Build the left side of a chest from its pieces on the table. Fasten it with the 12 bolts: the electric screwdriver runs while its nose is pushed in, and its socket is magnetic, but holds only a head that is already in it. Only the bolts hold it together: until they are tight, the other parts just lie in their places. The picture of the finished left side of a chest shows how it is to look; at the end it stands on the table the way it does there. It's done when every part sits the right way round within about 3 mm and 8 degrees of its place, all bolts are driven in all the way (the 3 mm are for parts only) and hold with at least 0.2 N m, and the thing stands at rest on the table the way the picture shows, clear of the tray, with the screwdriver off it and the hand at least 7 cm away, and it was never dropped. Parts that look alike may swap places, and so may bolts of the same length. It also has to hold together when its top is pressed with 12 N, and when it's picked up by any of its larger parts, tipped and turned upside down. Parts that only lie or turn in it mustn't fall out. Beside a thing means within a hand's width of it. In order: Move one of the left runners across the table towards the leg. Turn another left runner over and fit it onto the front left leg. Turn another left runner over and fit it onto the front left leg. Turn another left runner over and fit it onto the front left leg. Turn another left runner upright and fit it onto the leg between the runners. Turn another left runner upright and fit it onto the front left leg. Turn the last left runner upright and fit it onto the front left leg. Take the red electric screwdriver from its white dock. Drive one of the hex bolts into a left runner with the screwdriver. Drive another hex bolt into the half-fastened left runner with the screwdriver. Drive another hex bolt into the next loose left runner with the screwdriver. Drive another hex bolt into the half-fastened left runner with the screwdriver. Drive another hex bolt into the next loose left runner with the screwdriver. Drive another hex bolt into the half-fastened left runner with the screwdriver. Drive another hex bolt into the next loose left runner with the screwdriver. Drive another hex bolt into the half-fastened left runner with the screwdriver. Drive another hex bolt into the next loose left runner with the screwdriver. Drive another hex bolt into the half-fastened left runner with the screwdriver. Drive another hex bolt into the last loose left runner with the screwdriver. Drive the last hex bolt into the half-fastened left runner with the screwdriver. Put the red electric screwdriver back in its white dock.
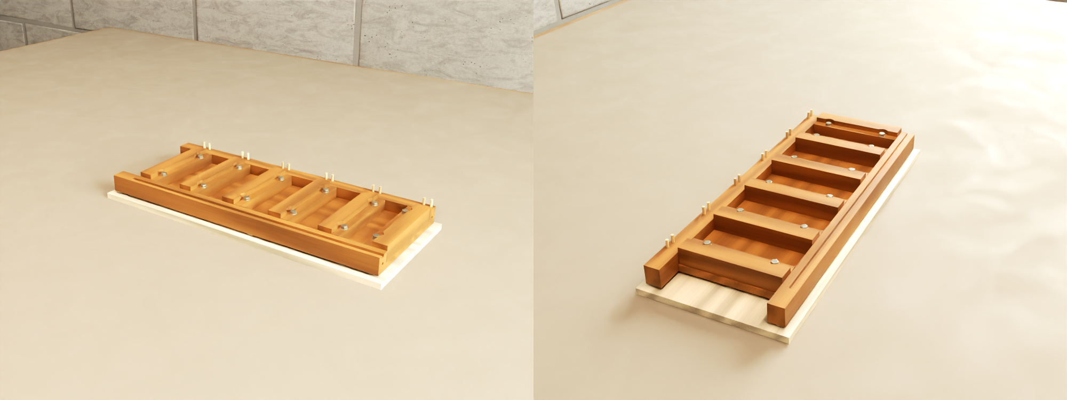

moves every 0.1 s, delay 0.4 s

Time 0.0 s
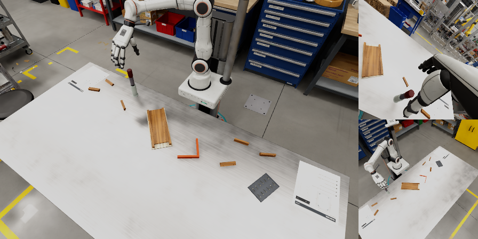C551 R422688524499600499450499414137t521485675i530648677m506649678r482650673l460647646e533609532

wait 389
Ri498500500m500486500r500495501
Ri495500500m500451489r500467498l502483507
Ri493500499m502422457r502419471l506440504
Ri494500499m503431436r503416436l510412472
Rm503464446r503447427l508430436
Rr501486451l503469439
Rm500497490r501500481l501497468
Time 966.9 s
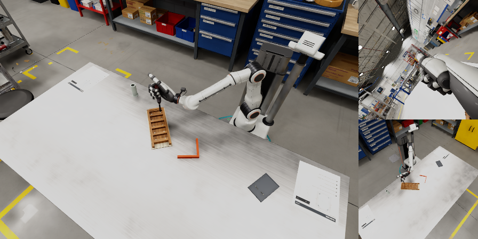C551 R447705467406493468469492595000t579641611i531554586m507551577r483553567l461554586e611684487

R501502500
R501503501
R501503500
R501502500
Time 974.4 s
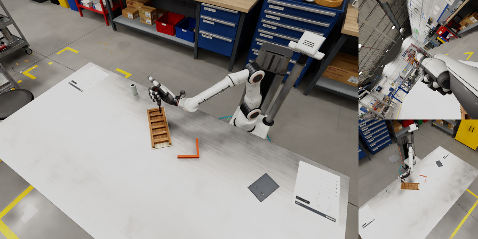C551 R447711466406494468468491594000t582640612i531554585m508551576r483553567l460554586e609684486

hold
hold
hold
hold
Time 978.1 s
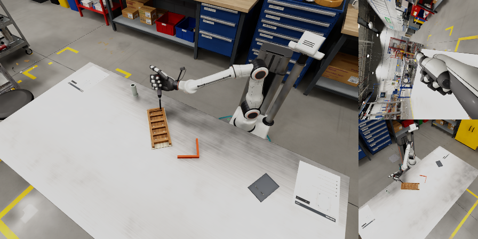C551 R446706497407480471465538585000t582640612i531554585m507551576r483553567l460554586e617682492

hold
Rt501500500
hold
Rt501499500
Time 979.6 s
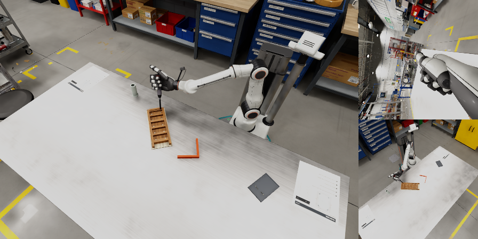C551 R446706497407479471465538585000t585639612i531554585m507551576r483553567l460554586e617682492

Rt493503499
Rt495502499
Rt500499500
Rt505498501
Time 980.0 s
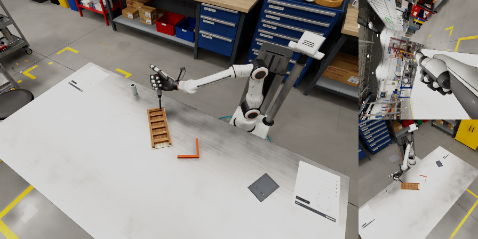C551 R446706497407479471465538585000t588638612i531554585m507551576r483553567l460554586e617682492

Rt508496502
Rt504499501
Rt499500500
hold
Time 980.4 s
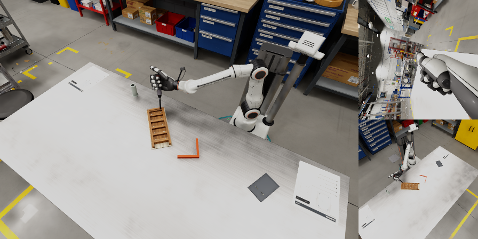C551 R446706497407479471465538585000t581640611i531554585m507551576r483553567l460554586e617682492

hold
hold
Rt497502499
Rt495502499
Rt494503499
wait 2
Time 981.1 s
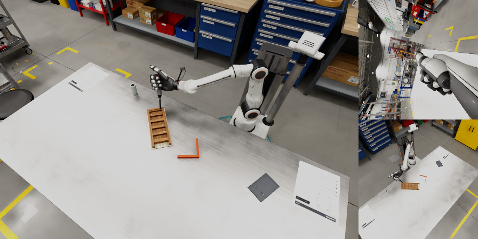C551 R446706497407479471465538585000t585639612i531554585m507551576r483553567l460554586e617682492

Rt501500500
Rt505498501
Rt509496502
Rt510495502
hold
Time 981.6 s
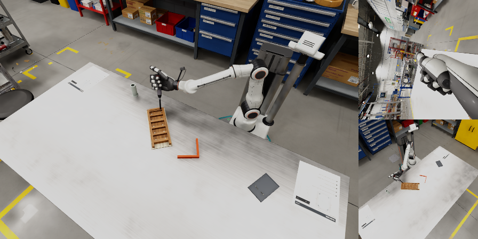C551 R446706497407479471465538585000t579641611i531554585m507551576r483553567l460554586e617682492

hold
hold
hold
Rt495502499
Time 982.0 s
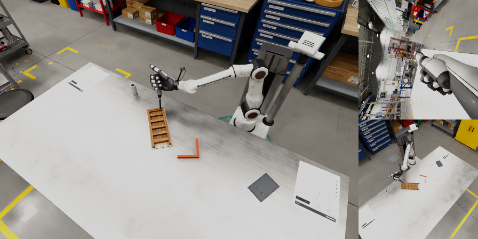C551 R446706497407479471465538585000t589637613i531554585m507551576r483553567l460554586e617682492

Rt493503499
Rt493504499
Rt492504498
hold
Rt498501499
Rt504498501
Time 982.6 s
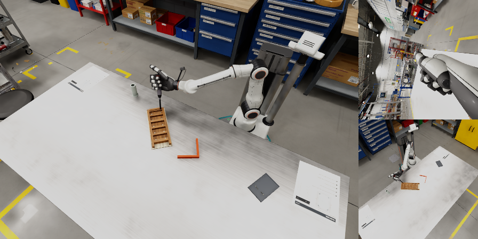C551 R446706497407479471465538585000t586638612i531554585m507551576r483553567l460554586e617682492

Rt509496502
Rt510495502
hold
hold
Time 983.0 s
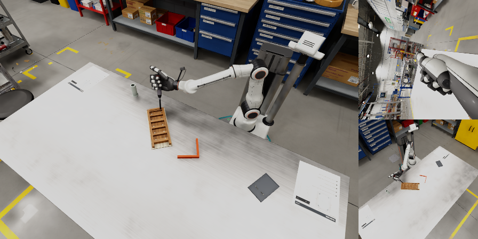C551 R446706497407479471465538585000t581641611i531554585m507551576r483553567l460554586e617682492

Rt498501500
Rt493504499
Rt492504499
Rt493503499
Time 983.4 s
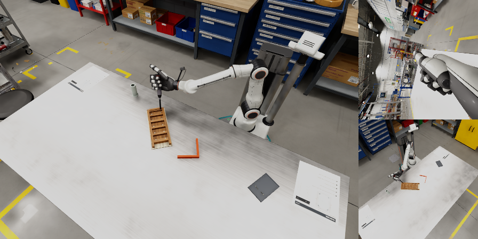C551 R446706497407479471465538585000t591636613i531554585m507551576r483553567l460554586e617682492

hold
R502496499t502499500
R504489496500499500500t507497501
R508484490501498500500t508496501
R515487480502496500500
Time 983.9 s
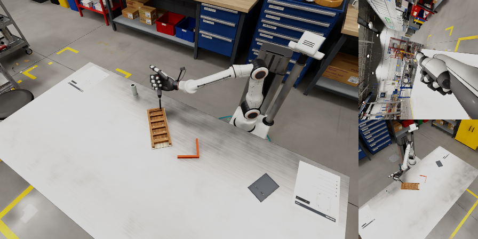C551 R446706497407479471465538585000t584639612i531554585m507551576r483553567l460554586e617682492

R521493471502494501500
R525496465502493501500t496502500
R527495460503492501500t492504499
R528494458503492502500t491504499
